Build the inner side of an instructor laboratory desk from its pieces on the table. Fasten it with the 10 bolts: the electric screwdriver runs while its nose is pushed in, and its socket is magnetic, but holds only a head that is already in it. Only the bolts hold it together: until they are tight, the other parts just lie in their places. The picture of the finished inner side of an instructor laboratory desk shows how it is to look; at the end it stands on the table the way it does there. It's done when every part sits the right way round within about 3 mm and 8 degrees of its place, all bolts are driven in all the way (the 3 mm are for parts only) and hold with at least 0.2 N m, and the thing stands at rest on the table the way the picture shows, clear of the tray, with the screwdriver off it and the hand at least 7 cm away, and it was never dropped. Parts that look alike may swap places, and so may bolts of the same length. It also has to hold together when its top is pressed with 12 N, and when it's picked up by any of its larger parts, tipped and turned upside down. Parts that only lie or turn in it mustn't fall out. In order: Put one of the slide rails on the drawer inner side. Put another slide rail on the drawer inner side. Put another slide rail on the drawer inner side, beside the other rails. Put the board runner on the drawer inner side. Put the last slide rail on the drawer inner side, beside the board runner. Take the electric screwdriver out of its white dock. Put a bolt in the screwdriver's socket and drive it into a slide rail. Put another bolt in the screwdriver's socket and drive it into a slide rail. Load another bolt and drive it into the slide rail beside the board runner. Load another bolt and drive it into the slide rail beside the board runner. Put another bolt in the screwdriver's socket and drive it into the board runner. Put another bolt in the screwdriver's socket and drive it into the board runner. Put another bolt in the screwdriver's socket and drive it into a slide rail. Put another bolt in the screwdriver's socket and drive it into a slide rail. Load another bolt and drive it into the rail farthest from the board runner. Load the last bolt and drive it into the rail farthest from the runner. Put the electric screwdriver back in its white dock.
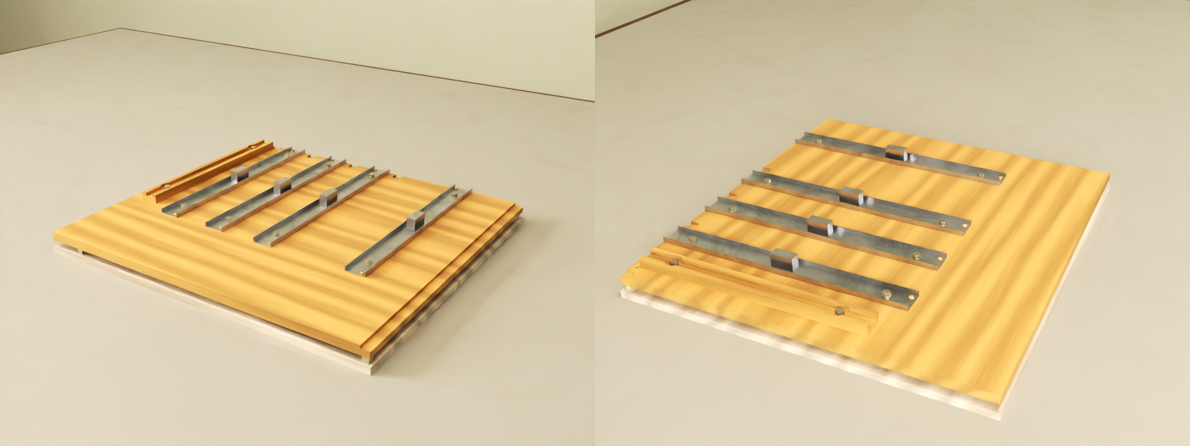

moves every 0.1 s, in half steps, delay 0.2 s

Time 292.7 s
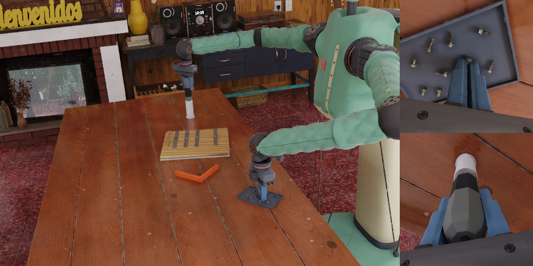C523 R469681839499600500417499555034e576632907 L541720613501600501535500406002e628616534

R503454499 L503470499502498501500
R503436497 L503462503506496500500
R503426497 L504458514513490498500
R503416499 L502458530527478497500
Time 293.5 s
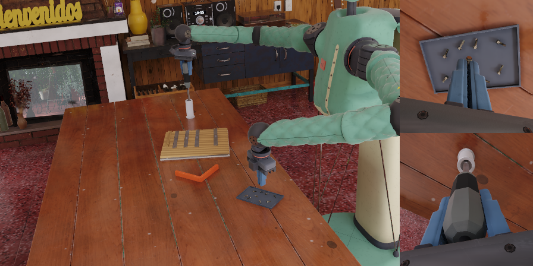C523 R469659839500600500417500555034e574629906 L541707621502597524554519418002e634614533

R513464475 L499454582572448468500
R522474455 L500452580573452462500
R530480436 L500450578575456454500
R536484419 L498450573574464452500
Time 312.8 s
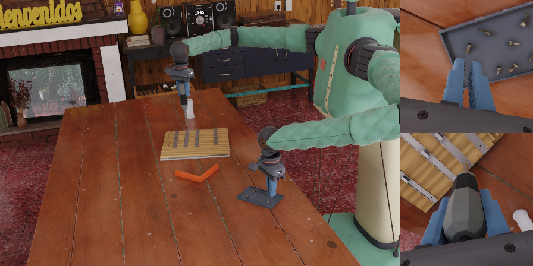C523 R467669775500600501416500555034e537622880 L550713608500600499461500592008e640614532

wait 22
R502496501
R502498501
R504500501
R504502501
R504504501
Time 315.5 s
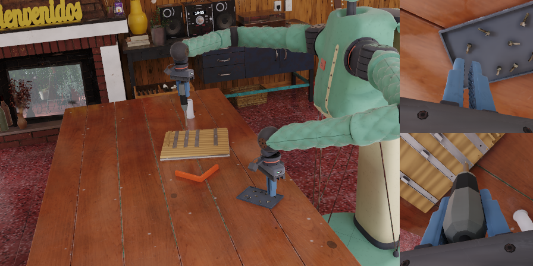C523 R467670775500600501416500555034e537622880 L550713608500600499461500592008e640614532

R504506501
R504506501
R502504501
R502502501
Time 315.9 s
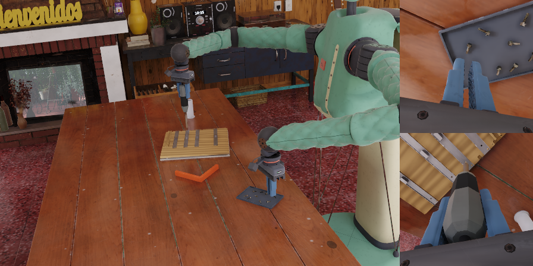C523 R467672775500600501416500555034e538623880 L550713608500600499461500592008e640614532

R502502501
R504502501
R502500501
R502500501
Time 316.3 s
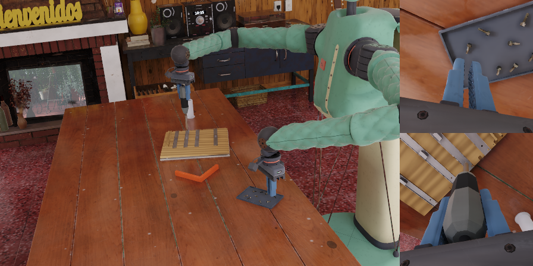C523 R467674775500600501416500555034e538624880 L550713608500600499461500592008e640614532

R502502501
R502502501
R502494501
hold
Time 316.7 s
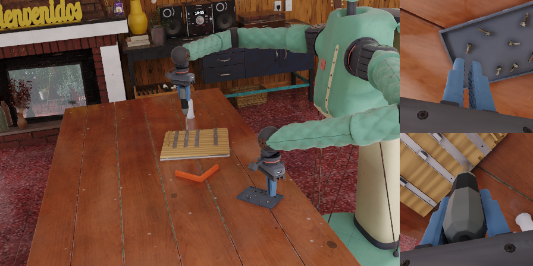C523 R467675775500600500416500555034e538624880 L550713608500600499461500592008e640614532

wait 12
R502496501
hold
R502496501
R500496500
hold
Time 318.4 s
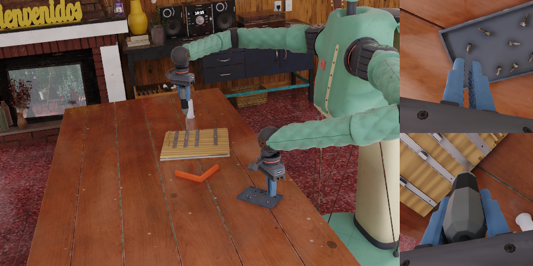C523 R467675775500600501416500555034e538625880 L550713608500600499461500592008e640614532

R501496498
R503498499
hold
R504496501
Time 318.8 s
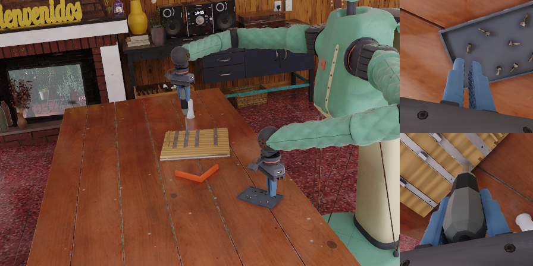C523 R467675775500600501416500555034e537625880 L550713608500600499461500592008e640614532

hold
R503496503
hold
hold
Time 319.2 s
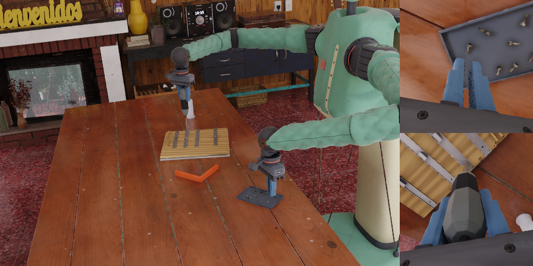C523 R467675775500600501416499555034e537625880 L550713608500600499461500592008e640614532

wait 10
R502500501
R502504501
R502506501
R504506501
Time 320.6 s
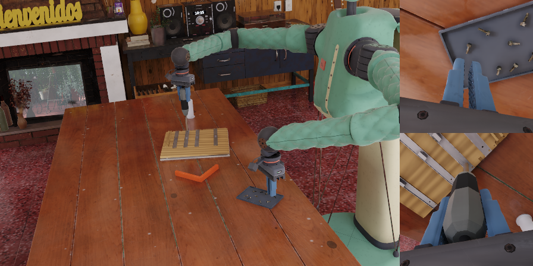C523 R467676775500600501416500555034e538625880 L550713608500600499461500592008e640614532

hold
R502504501
hold
hold
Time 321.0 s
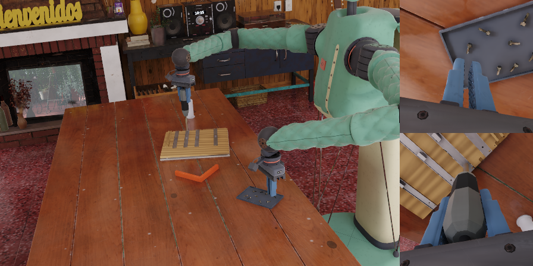C523 R467677775499600501416499555034e538625880 L550713608500600500461500592008e640614532

Re494530492
R502504501
R502506501
hold
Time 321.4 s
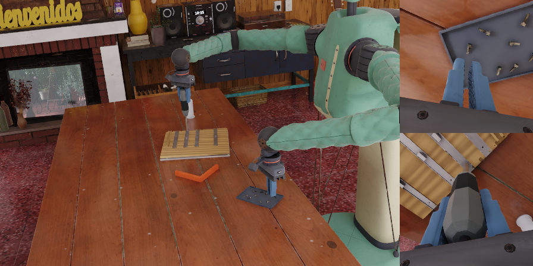C523 R467677775500600501416499555034e538627880 L550714608500600500461500592008e640614532

R504506501
hold
hold
R502504501
